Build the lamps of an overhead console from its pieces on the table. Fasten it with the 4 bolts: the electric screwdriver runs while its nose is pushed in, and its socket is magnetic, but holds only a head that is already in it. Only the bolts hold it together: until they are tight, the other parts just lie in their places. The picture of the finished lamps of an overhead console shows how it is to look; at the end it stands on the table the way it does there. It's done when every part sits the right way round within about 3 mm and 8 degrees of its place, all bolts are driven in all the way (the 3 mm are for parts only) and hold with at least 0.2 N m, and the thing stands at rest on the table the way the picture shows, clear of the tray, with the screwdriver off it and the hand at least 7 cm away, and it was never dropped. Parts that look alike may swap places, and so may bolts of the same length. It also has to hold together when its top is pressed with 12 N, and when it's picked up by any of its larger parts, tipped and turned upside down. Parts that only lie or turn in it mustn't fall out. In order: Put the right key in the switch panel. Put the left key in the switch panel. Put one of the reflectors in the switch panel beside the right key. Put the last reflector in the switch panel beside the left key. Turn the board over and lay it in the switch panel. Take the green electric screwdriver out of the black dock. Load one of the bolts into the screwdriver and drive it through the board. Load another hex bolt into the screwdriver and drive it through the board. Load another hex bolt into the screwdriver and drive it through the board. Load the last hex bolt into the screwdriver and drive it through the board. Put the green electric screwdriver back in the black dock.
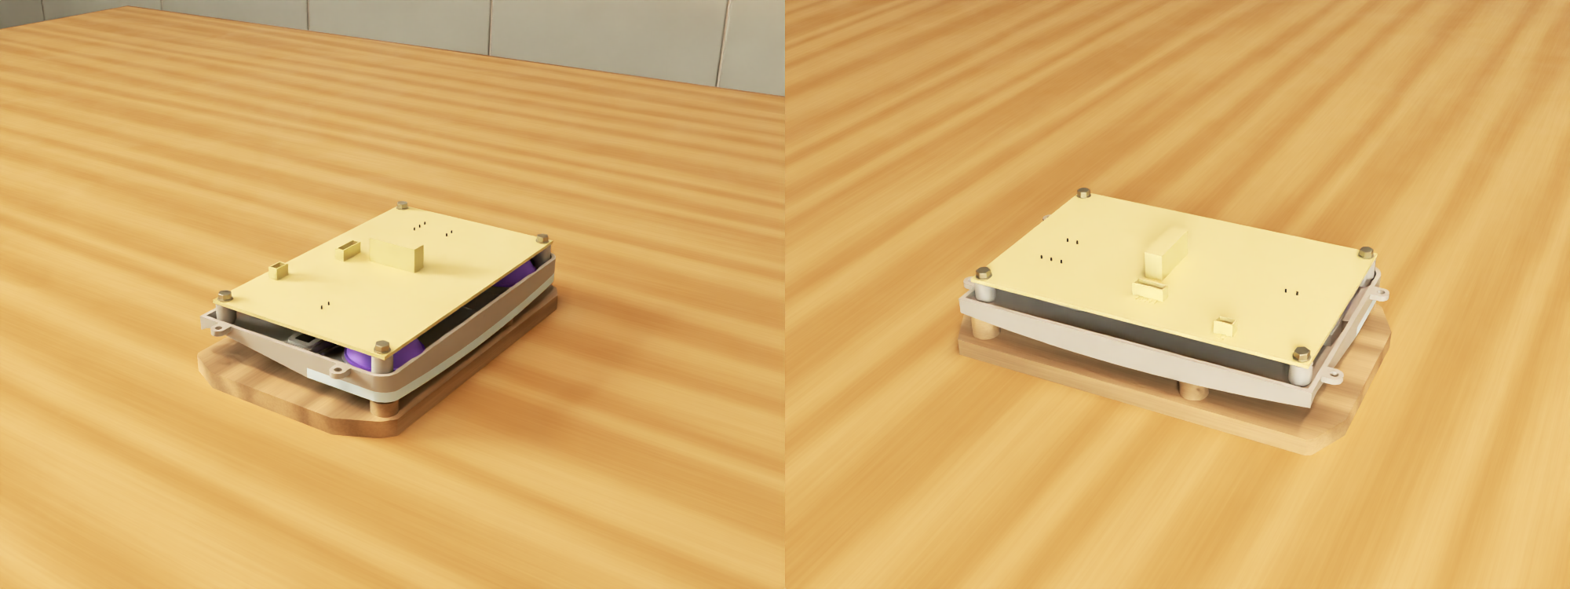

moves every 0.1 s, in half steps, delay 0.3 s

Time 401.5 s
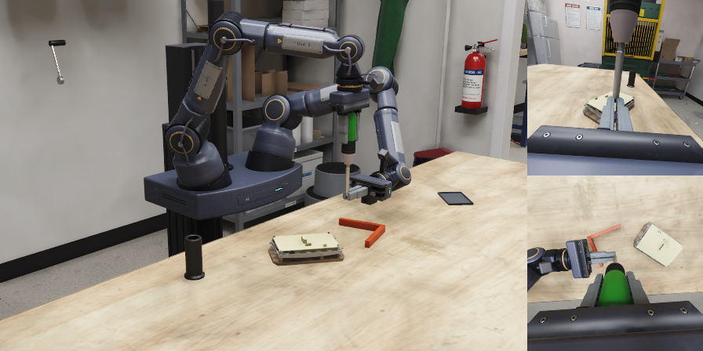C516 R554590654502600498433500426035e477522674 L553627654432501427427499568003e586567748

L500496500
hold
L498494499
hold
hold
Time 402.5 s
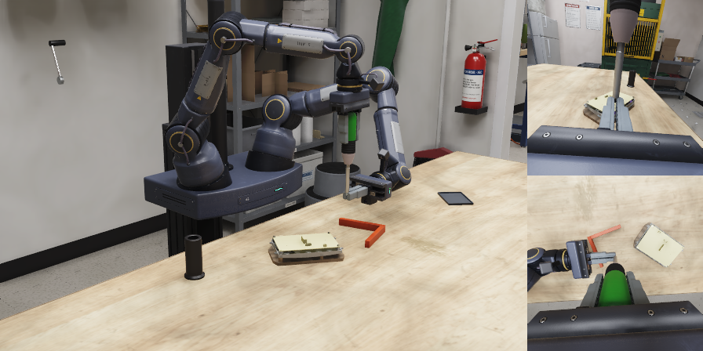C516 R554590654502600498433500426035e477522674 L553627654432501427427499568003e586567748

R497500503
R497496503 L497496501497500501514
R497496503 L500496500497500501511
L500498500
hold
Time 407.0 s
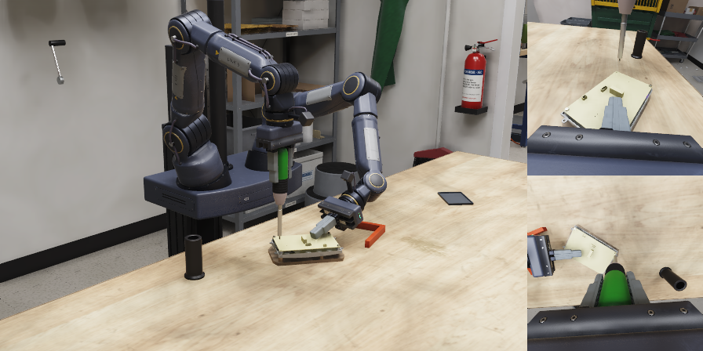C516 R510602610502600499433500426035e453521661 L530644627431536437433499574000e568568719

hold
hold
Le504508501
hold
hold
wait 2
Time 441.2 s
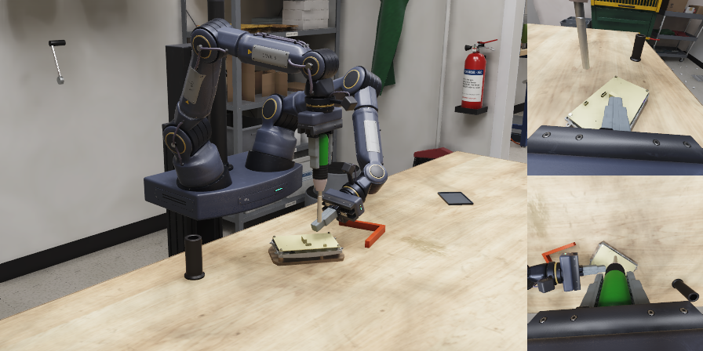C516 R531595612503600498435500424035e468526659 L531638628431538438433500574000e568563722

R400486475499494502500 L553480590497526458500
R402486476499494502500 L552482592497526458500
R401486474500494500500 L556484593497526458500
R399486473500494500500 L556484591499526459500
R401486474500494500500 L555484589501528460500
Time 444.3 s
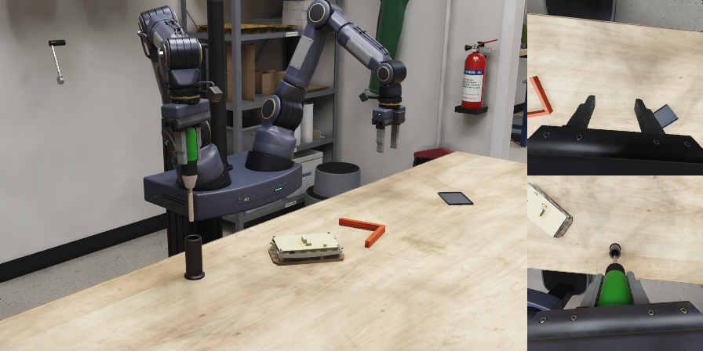C516 R459587592503600499447500415035e433518667 L591614726500600500568500574063e545517777

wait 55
R499498504
R499506504
R500516504498500499500
R501530503
R501536503
R500538504
R499536504
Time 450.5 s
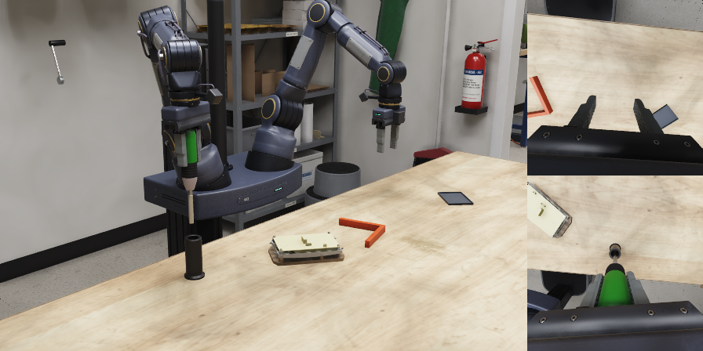C516 R460589592503600498447500415035e433518667 L591614726500600500568500574060e545517777

R499534504
R499538504
R501544503
R499552502
R499554502
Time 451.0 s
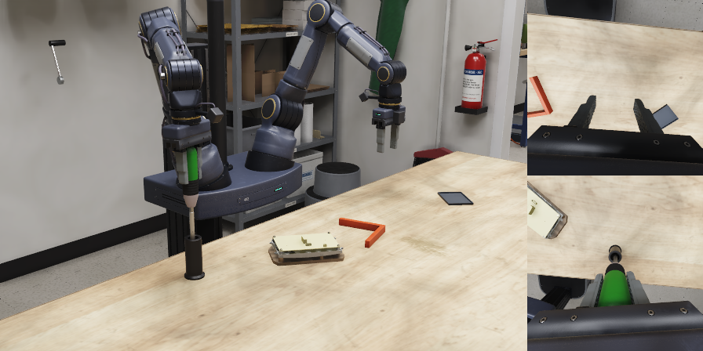C516 R460599592503600498447500415035e434519665 L591614726500600500568500574060e545517777

R499552502
R499542502
R499530504
R499518504
R499512504
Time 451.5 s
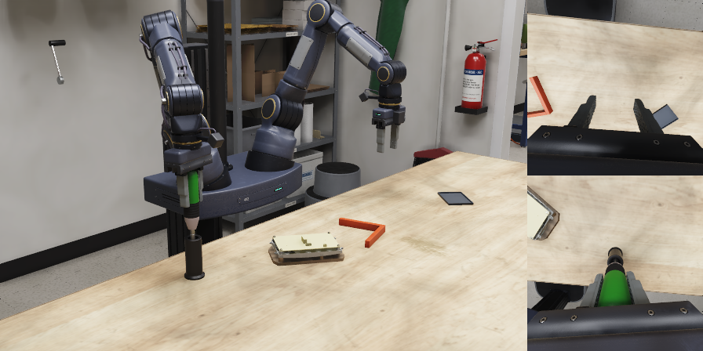C516 R460613592503600498447500415035e435521661 L591614726500600500568500574060e545517777

R499506502
R499504502
hold
hold
hold
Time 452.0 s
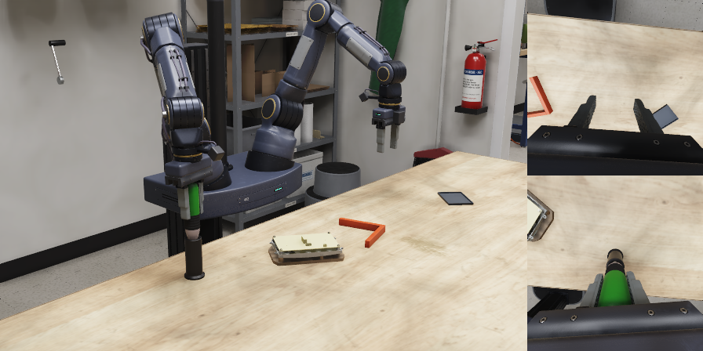C516 R460619592504600498447500415035e436522659 L591614726500600500568500574060e545517777

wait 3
R497498503500500500520
hold
hold
R499498502
hold
R501494503
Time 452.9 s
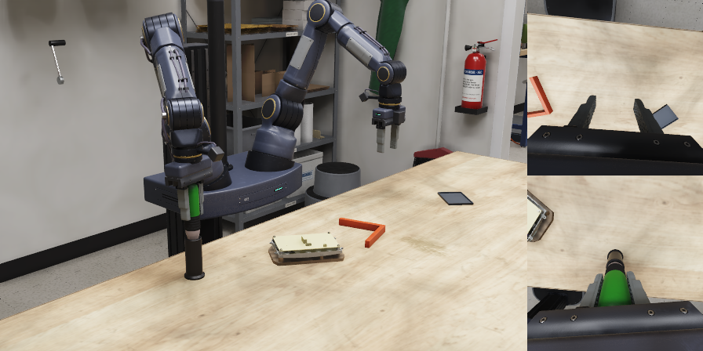C516 R460619592504600497447500415042e436522659 L591614726500600500568500574060e545517777

R499486502
R499472502
R499456502
R500438500
R500422500
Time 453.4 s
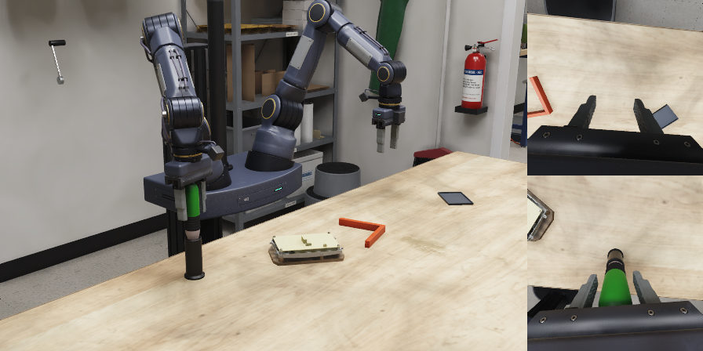C516 R460618592504600498447500415055e436522659 L591614726500600500568500574060e545517777

R499414502
R499412502
R499420502
R499438502
R499456502
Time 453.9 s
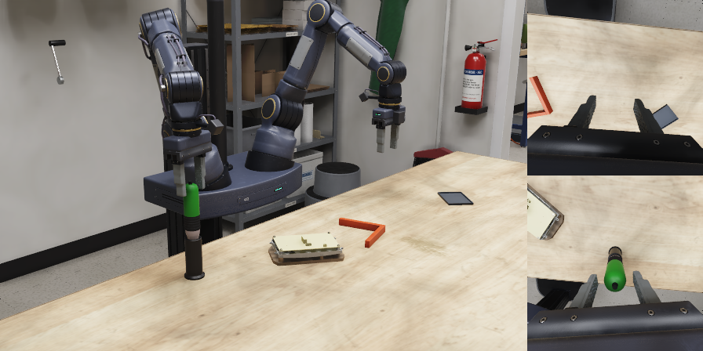C516 R460602592504600497447500415055e434519665 L591614726500600500568500574060e545517777

R499472502
R499484502
hold
hold
R499498504
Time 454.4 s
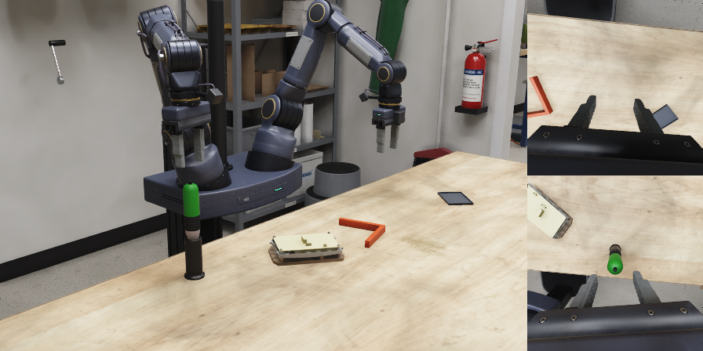C516 R460588592504600498447500415055e432518667 L591614726500600500568500574060e545517777

hold
hold
hold
hold
hold
hold
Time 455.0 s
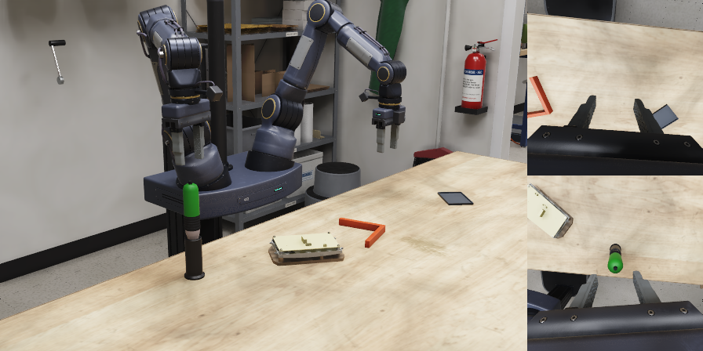C516 R460587592504600498447500415055e432518668 L591614726500600500568500574060e545517777

hold
hold
hold
hold
hold
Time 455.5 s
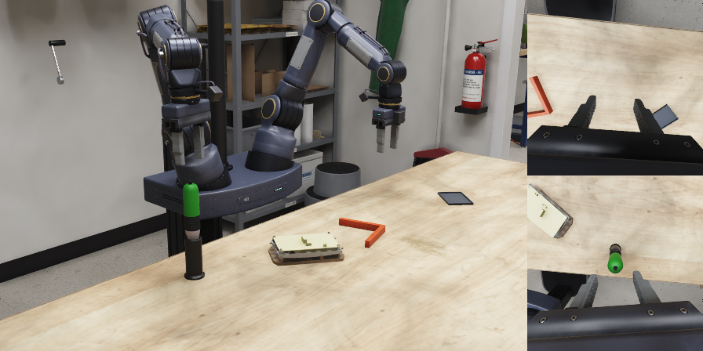C516 R460587592504600498447500415055e432518668 L591614726500600500568500574060e545517777

done
